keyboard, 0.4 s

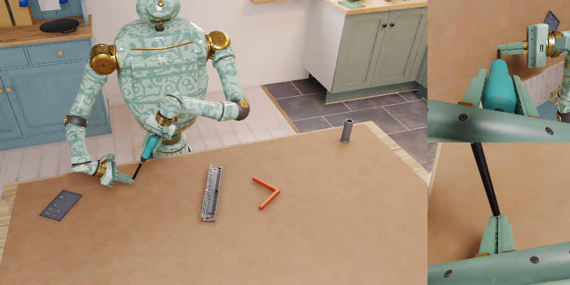R -357 1047 1159, 76 62 20, 26 0 -97, 2. L -262 895 1186, -48 87 -13, -87 -47 13, 37. Base. Camera 1108, -1 60 80, 100 1 0

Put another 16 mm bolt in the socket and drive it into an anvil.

L> s1 x10
